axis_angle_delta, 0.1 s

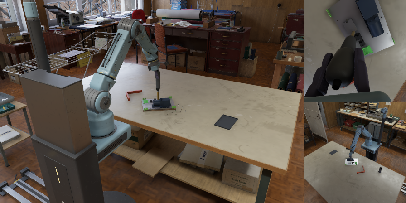R 625 -8 965, 9 -24 -97, -93 -36 0, 34. Base. Camera -697 -812 1543, 75 49 -44, 53 -85 -2

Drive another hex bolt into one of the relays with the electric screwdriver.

position: 0.0 0.0 -0.2; rotation: 0.80 0.59 0.10 0.5; gripper: 2.0
